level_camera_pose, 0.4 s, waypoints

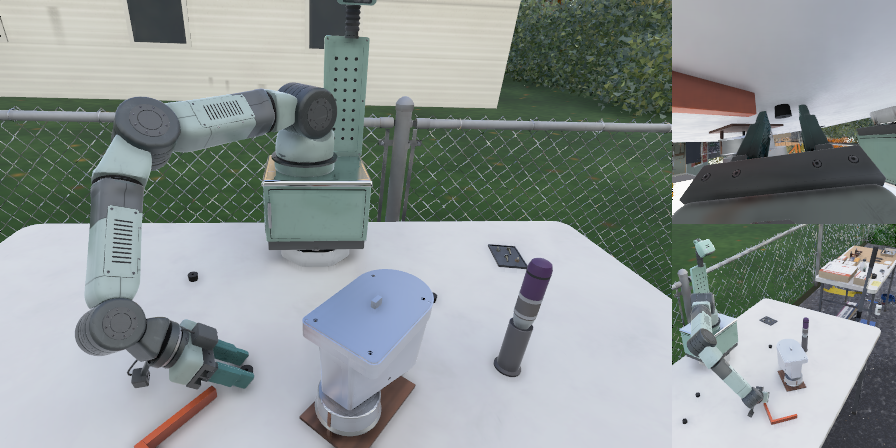R -145 528 474, 71 64 28, -37 0 93, 42. Camera 551, 2 45 89, 100 -4 0
R464632368571564528463500593042

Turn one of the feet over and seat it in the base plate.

R464633368571564528464500593002
